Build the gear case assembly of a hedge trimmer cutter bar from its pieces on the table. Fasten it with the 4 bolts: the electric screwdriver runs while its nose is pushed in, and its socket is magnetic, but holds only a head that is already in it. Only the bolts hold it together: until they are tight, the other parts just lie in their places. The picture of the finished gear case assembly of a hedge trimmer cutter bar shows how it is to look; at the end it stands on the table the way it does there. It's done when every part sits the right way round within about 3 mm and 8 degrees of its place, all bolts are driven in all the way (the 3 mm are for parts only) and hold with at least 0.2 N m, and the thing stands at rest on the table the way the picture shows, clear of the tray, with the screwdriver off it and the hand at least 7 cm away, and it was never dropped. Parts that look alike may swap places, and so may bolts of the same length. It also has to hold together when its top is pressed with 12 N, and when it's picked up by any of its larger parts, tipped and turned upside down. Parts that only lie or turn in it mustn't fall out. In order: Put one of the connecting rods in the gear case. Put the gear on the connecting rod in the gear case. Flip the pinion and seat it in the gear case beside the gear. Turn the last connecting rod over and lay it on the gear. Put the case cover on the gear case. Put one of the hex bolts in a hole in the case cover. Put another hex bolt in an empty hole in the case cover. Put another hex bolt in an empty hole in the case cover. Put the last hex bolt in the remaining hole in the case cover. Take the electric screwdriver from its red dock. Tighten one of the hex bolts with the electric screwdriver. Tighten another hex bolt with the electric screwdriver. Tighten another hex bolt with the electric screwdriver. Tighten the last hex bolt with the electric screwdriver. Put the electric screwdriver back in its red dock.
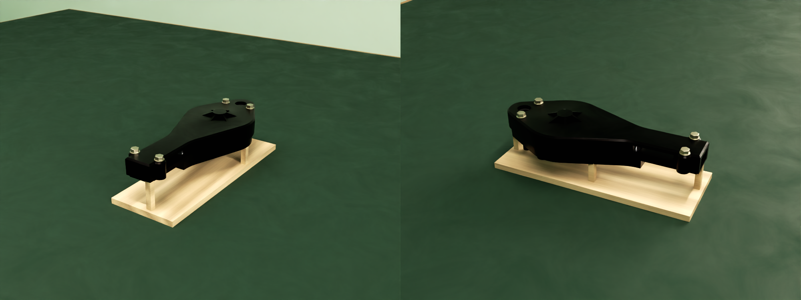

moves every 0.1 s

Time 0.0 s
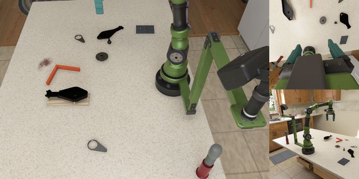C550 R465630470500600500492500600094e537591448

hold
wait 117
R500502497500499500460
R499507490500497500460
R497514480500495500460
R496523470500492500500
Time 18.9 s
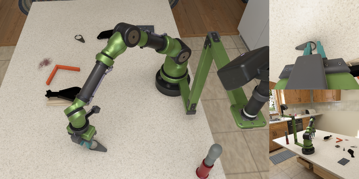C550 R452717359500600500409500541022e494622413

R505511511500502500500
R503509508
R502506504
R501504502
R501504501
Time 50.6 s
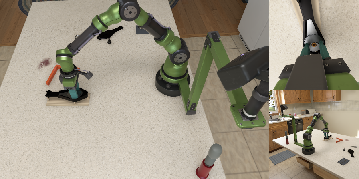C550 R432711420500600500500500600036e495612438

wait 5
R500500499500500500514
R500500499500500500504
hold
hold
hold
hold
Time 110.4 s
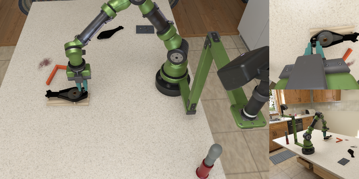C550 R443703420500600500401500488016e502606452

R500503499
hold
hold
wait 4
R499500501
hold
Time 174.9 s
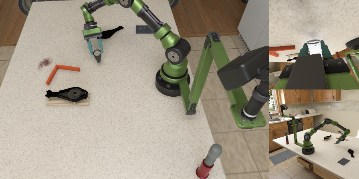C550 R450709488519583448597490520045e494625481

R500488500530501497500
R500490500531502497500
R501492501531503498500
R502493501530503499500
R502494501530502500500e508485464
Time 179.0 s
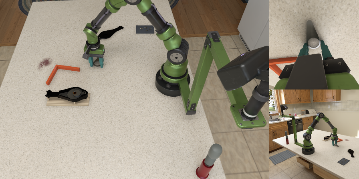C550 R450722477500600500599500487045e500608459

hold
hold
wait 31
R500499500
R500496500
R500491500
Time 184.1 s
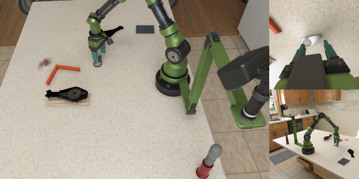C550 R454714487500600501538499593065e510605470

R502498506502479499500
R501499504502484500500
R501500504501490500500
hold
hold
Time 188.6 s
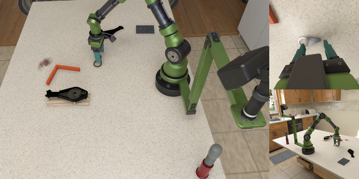C550 R453717489500600504513497599065e509606472

R495514500500501500500
R496511500
R498507501
R499505501
R500504500
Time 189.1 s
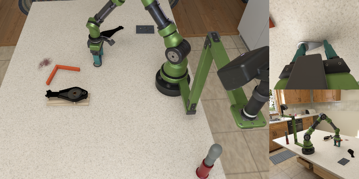C550 R452721490500600504514496599065e505609473

R500503500
hold
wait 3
R500500500
R500498500
hold
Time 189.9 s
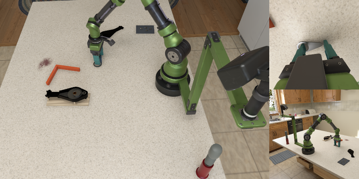C550 R452721490500600503514497599065e505610473

R500498500
R500499500500500500460
R500500500500500500460
R500500500500500500460
hold
hold
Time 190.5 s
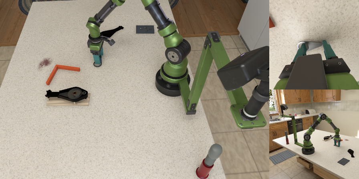C550 R452721490500600504514496599053e505609473

R500500500500500500460
R500500500500500500490
R500500500500500500490
R500500500500500500490
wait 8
R500499500
R500496500
R500490500
R500483500
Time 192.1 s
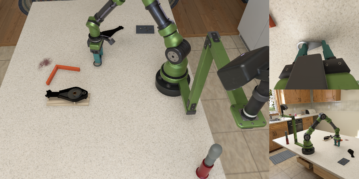C550 R452719490500600504514496599053e506608473

R500476499500499500500
R498470497500497500500
R496471491499493500500
R491479480498486500500
R487486469498479499500
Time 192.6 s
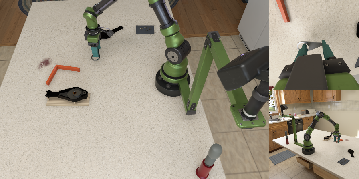C550 R451706487500600503506497600053e512603469

R485490463498474499500
R485491460499472500500
R485493459499471500500
R484495458499471500500e491504496
R482498458500471500500
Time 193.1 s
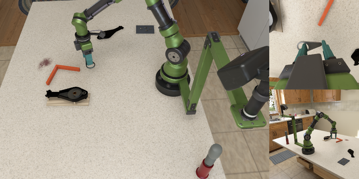C550 R441701463500600500452500588053e508604465

R482500459500471501500
R484500459500471501500
R486499460500471500500
R486501459499471500500
R485503460499472500500
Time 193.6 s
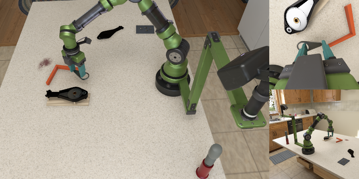C550 R433701441500600500413500549053e500609461

R485504461500472500500
R486505463500474500500
R488505467500478501500
R491504474500483501500
R493503482500488500500
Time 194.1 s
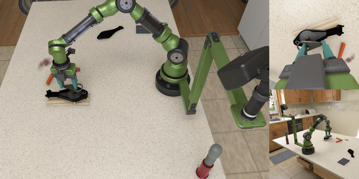C550 R426704423500600500400500507053e490616454

R495502488500492500500
hold
hold
hold
hold
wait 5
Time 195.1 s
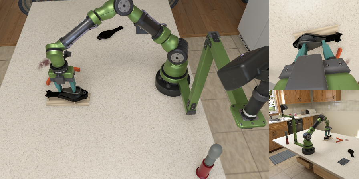C550 R424704420500600500400500500053e489618453

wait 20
R500501500
R500505500
R500509500
R500508500
R500505501500501500500
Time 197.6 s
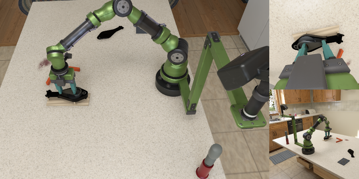C550 R424707420500600500400500500053e488619453

R500503501
R499503500
R499503500
R499502500
R500501500
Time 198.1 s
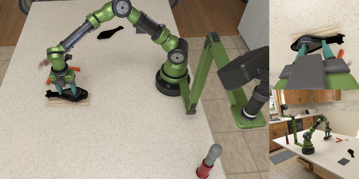C550 R424709420500600500400500501053e487620453

hold
hold
R500500500
hold
hold
R500500501
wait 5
R500501500
R500503500
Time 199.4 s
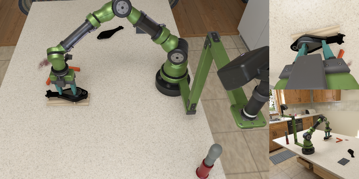C550 R424709420500600500400500501053e487620453

R500504500
R500505500
hold
R500500500
hold
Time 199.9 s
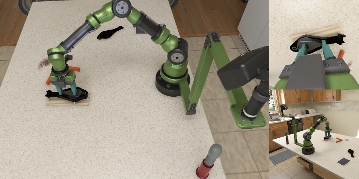C550 R424710420499600500400499501053e487620453

R500500500
hold
hold
hold
R500500500500500500514
R500500500500500500509
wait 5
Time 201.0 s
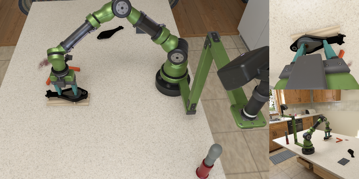C550 R424710420499600500400499501062e487620453

hold
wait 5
R500498500
R501490500
R501483500
R500481501
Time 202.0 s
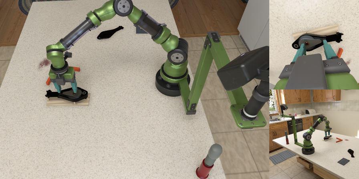C550 R424705420499600500400499501062e489618453

R500483500
R500490500
hold
hold
hold
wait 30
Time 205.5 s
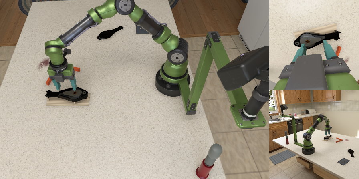C550 R424702420500600500400500501062e490617452

R500500502500502500530
R501500507500506500500
R503499514500512500500
R505499521500519500500
R506500527500524499500
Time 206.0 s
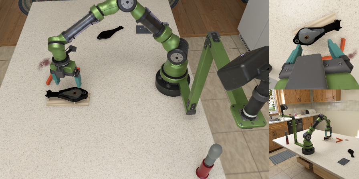C550 R426701427500600500403500523092e492615454

R507501531500528499500
R509501533500530500500
R510501534500530500500
R509501534500531500500
R508500533501531499500
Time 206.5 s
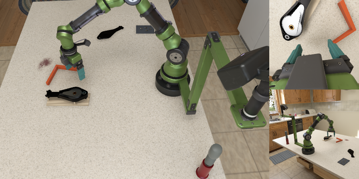C550 R431702445500600500431500572092e498610459

R508498532501530499500
R509498533500530500500
R509499533500530500500
R509499533500531499500
R509499532500530500500e507497509
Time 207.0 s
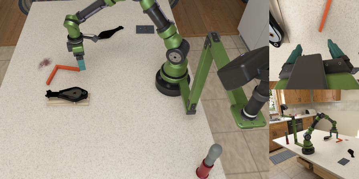C550 R436701463501600500482500598092e503607462

R508500533500530500500
R508501534500530499500
R508500534500531499500
R509499534501531500500
R508499532500530500500
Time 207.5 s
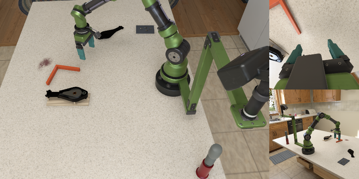C550 R440701481501600500539500592092e506606466

R508500532500530500500
R508500533500530500500
R509500533500530500500
R509500533500530499500
R509501533500530499500
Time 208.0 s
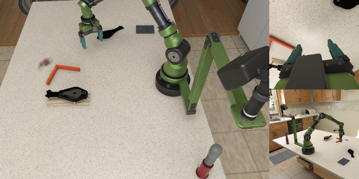C550 R445701499501600499583500556092e506607470

R509503532500531500500
R508504532500531500500
R508505533500530500500
R508505534500530500500
R508505534500530500500
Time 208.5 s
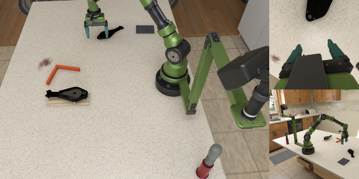C550 R450703517500600498600500501092e505611475

R509507534500530500500e497510515
R509508535500530500500
R508508534500530500500
R509510533500530500500
R509510531500529501500
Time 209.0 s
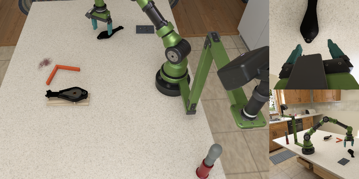C550 R454707534499600497587500451092e502618483

R508508527501525501500
R507506521501520500500
R505505516500514500500
R503504510500508500500
R501502504
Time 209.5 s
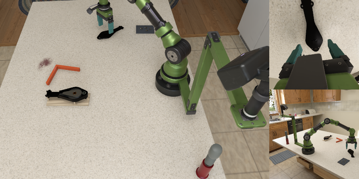C550 R458711545498600498566500425092e501623488

R500501501500501500500
hold
hold
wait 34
R499504500500500500493
R499513499
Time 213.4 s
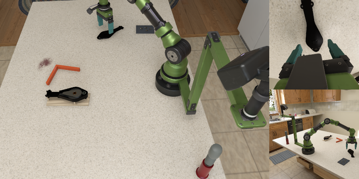C550 R457712545498600498566500425092e500624488

R499518499
R499517499
R499513499
R499508499
R499505500
